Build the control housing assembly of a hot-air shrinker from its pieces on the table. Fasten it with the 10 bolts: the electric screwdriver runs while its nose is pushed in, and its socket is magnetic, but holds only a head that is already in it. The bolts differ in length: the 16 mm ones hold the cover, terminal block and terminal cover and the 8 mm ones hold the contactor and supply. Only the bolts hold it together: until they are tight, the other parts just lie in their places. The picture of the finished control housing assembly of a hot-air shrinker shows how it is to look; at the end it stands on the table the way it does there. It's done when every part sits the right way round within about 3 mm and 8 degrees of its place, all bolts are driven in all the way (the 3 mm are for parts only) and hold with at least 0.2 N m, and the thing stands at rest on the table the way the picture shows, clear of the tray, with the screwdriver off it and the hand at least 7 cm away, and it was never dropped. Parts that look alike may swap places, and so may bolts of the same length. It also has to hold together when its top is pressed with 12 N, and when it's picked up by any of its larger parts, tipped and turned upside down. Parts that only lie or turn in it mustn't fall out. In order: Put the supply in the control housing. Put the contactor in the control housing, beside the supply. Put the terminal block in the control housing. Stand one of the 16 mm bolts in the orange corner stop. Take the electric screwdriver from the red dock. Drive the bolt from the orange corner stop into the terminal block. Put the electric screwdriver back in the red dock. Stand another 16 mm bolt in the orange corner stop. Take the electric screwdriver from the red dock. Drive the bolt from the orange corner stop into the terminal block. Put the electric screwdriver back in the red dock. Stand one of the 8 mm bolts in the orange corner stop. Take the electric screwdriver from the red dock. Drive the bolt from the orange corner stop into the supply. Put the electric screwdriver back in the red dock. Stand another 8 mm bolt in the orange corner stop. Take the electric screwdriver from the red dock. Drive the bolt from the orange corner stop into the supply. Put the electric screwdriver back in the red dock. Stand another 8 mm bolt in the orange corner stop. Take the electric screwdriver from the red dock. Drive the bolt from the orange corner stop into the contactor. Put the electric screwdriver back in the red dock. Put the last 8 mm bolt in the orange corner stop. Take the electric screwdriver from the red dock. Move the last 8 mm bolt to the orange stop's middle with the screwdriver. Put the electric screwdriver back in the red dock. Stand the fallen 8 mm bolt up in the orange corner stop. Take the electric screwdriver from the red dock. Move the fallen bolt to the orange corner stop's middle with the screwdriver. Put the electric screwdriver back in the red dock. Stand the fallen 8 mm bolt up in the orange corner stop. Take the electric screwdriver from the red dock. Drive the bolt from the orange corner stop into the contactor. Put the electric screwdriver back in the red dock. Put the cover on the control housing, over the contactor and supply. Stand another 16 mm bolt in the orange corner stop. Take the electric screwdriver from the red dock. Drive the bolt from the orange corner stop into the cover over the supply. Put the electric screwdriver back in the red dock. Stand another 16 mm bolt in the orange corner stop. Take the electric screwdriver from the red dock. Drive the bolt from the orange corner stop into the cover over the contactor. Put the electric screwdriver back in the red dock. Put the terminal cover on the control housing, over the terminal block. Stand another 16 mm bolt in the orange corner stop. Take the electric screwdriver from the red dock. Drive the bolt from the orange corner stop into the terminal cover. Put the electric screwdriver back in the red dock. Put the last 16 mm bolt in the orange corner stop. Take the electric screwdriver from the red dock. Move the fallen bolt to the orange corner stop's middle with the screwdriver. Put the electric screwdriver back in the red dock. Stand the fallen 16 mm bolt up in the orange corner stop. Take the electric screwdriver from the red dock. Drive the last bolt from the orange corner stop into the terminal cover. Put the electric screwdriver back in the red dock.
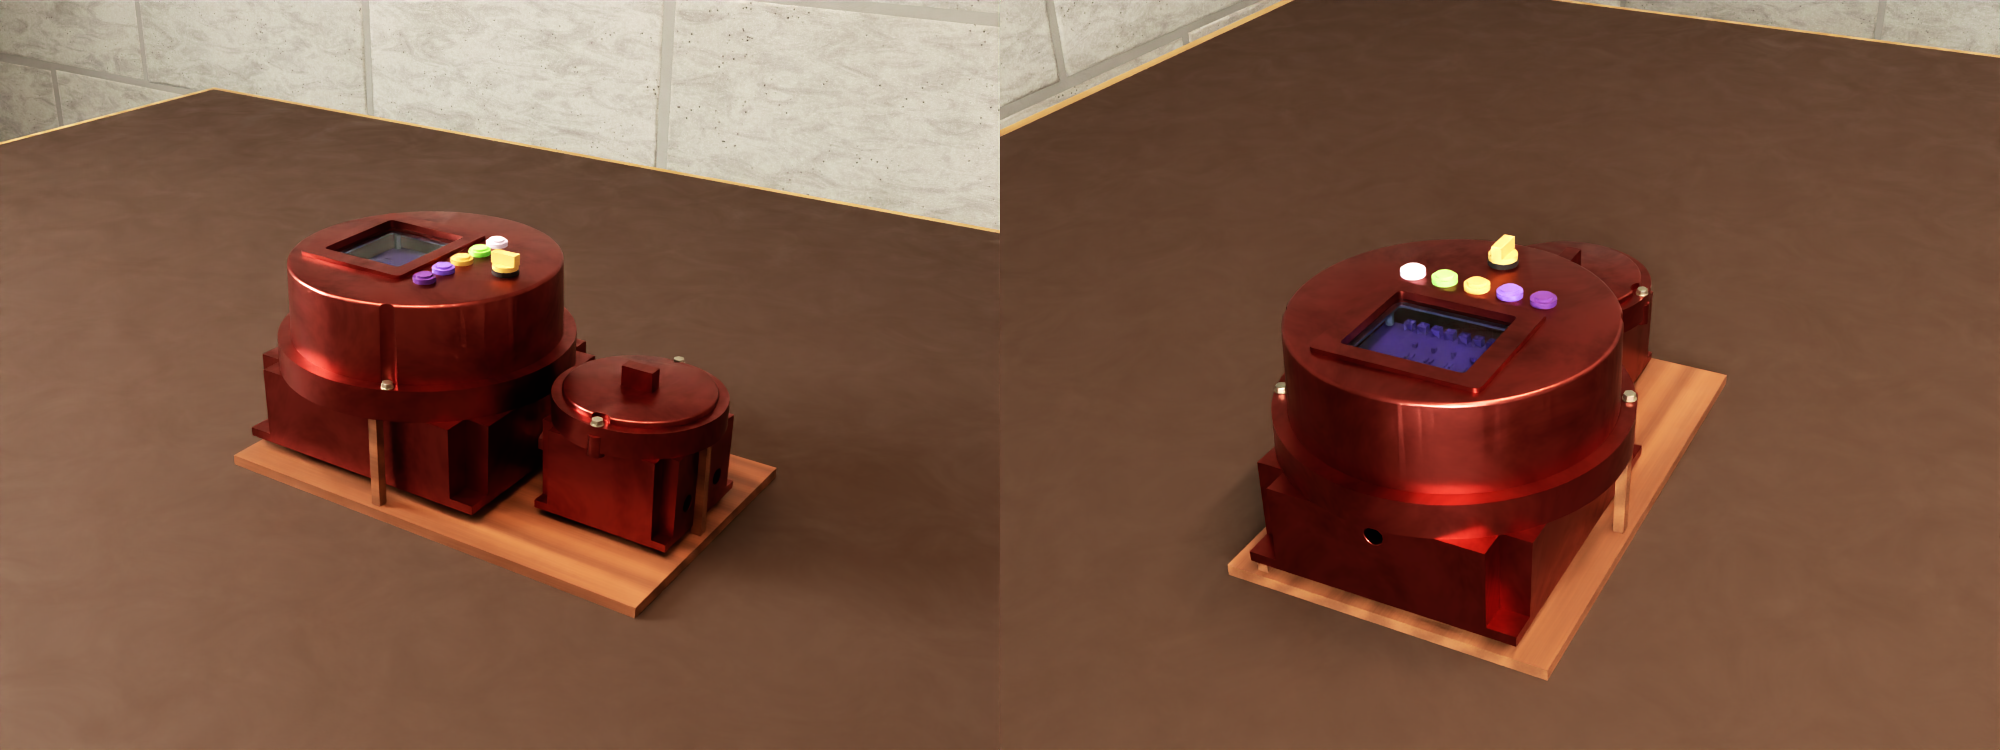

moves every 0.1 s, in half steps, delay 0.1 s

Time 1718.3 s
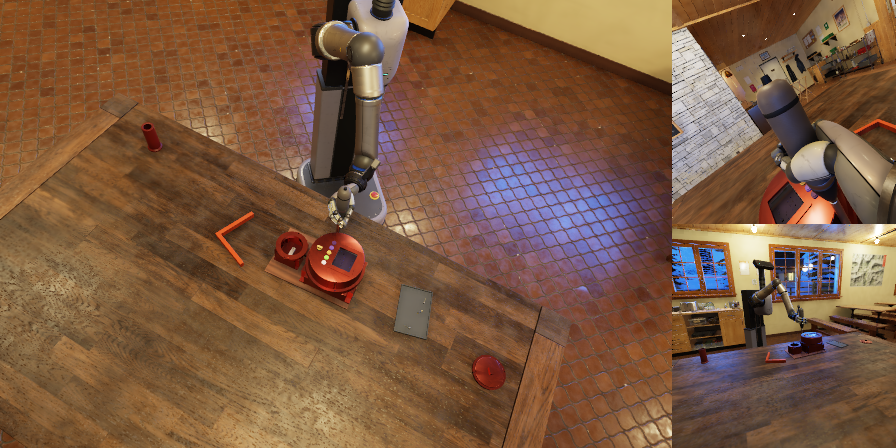C558 R530735394520516403402500480000t513543600i518545604m504544603r490543602e536665473

hold
R499508503
Ri498481490
hold
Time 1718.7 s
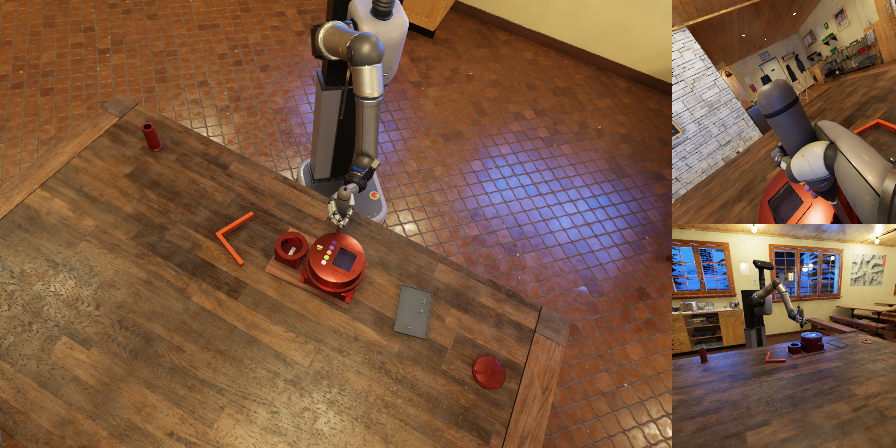C558 R530735394520516403402500480000t513543600i518545604m504544603r490543602e536665473

R501506502t507520488
Ri498481489
hold
R501506502
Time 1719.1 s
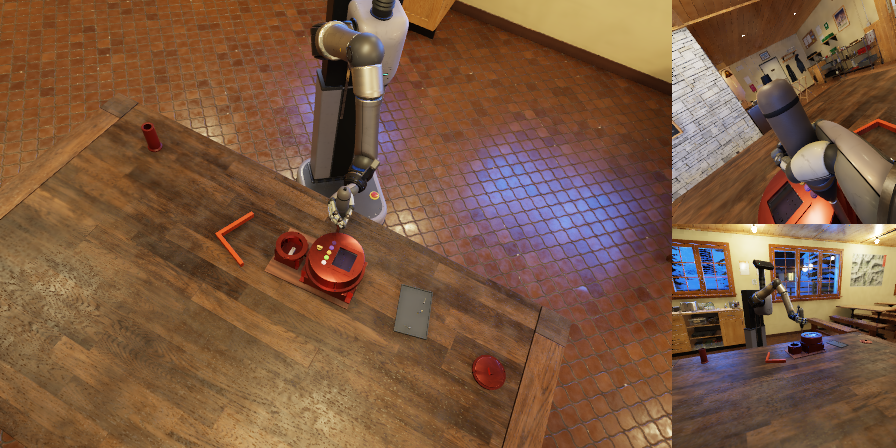C558 R530735394520516403402500480000t513543600i518545604m504543603r490543602e536666473

R501508502
hold
R501506502
hold
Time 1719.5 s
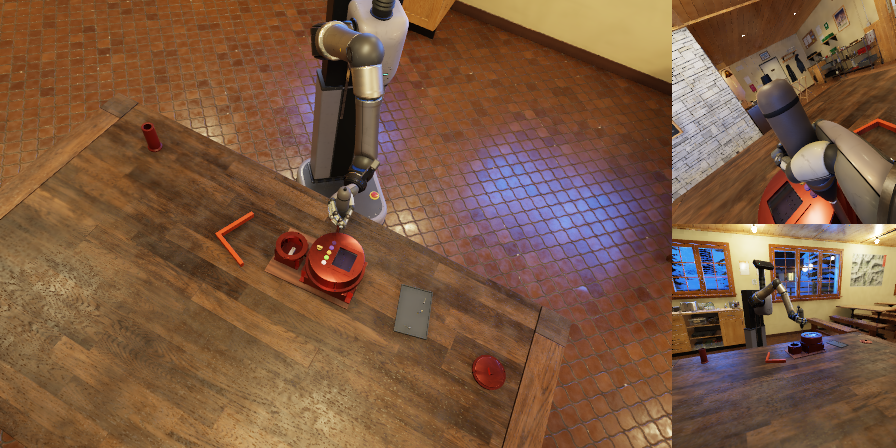C558 R530736394520516403402500480000t513543600i518545604m504543603r490543602e536666473

R501506502
hold
hold
R501508502
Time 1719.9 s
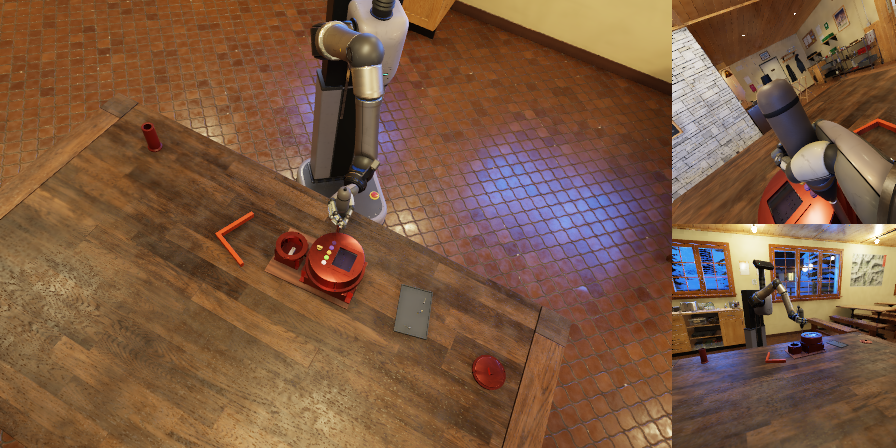C558 R530736394520516403402500480000t513543600i518545604m504543603r490543602e536666473

hold
Rt508519488i498481489
hold
hold
